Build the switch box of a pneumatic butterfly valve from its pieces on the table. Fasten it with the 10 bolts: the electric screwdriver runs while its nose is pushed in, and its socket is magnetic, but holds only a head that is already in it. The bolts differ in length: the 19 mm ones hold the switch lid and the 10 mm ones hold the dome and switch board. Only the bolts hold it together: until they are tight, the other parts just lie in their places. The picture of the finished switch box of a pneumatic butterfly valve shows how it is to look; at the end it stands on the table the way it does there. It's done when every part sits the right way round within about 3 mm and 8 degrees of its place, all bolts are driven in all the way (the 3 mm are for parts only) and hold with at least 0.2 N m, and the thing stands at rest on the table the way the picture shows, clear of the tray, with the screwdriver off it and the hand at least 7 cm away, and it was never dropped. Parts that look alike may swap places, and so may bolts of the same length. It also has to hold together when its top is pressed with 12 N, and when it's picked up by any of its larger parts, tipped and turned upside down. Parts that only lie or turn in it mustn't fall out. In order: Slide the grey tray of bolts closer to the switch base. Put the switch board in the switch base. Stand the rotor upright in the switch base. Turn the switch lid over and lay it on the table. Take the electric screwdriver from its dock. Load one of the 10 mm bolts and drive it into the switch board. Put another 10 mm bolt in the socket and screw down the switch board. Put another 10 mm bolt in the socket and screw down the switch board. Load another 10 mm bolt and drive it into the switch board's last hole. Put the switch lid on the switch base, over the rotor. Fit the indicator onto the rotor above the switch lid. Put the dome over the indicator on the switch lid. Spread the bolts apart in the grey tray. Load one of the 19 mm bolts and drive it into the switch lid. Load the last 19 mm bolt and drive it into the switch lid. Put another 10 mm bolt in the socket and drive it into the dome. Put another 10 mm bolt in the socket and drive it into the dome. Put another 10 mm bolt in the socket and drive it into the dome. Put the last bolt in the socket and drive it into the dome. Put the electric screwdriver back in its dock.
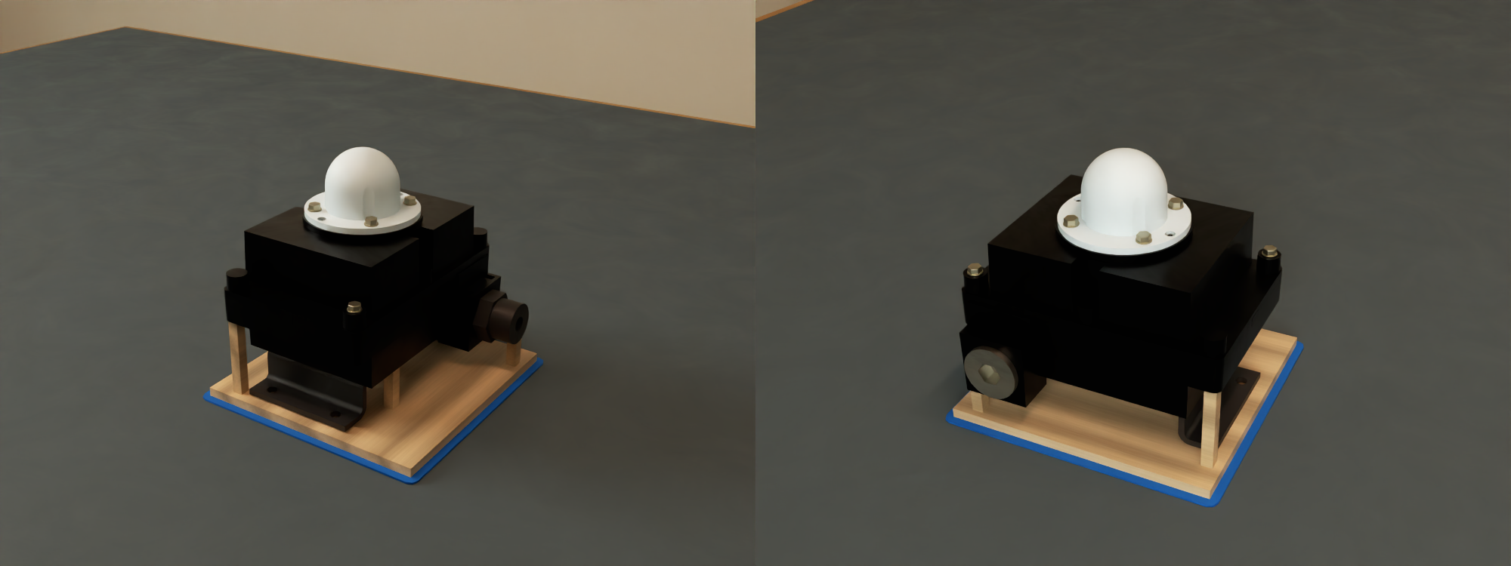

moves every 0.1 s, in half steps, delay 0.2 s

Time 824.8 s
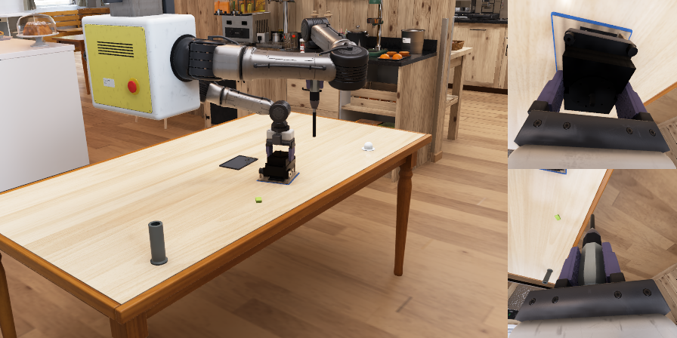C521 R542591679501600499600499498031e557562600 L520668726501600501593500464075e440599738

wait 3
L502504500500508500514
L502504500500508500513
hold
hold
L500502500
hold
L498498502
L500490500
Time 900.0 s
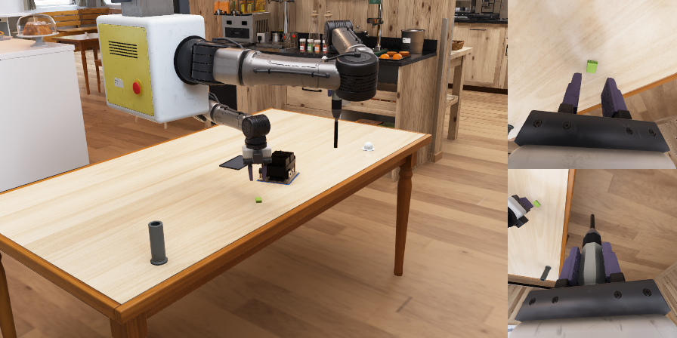C521 R556591648501600499598498481031e557561568 L498667673500600502599500512033e444616736

L502500498500470500500e502500498
L500502496500466500500
L500502496500460500500e502500498
L500502496500456500500
L502500498500450500500e502500498
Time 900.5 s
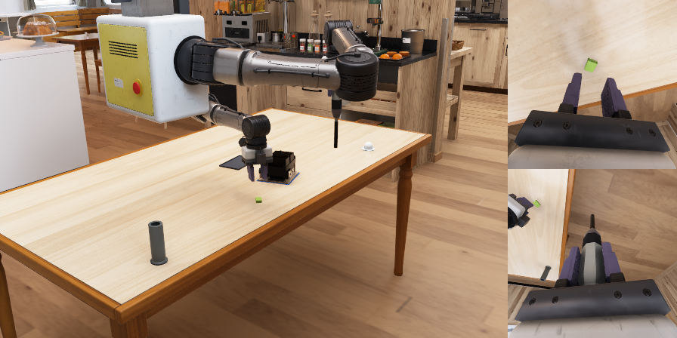C521 R556591648501600499598498481031e557561568 L498667673500600502593500536033e444617736

L502500496500446500500e500502496
L502500496500442500500e502500496
L502502496500440500500e500504494
L500502496500436500500e500504494
L500500494500434500500e500506494
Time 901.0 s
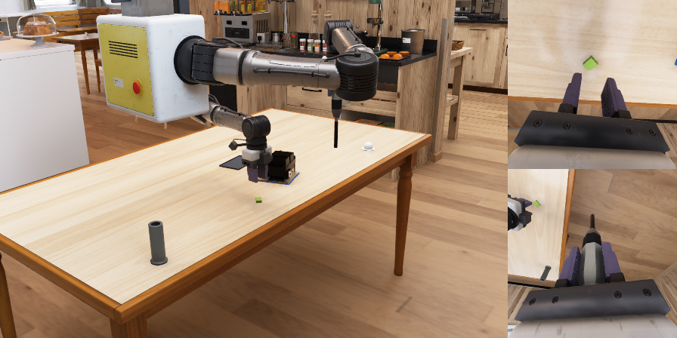C521 R556591648501600499598498481031e557561568 L498668673499600502562500578033e444617734

L502500494500430500500e500506494
L502502492500428500500e500506492
L502502494500428500500e500504494
L500500494498428500500e500504494
L500500494498428500500e498506494
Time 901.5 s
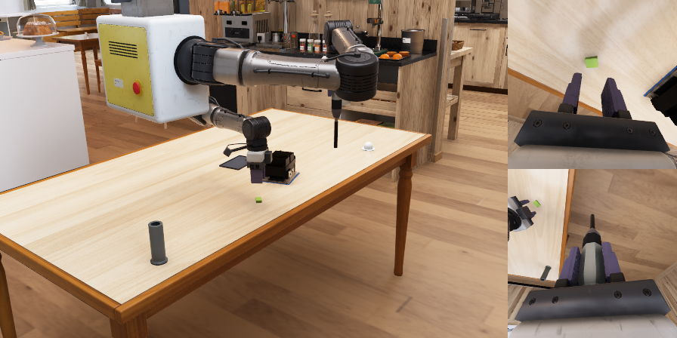C521 R556591648501600499598498481031e557561568 L497668672498600501505499600033e444619733

L500500494500426500500e500506492
L502502494500426500500e500504492
L502502494500428500500e500504494
L502502494500432500500e500504494
L500502494500434500500e500506494
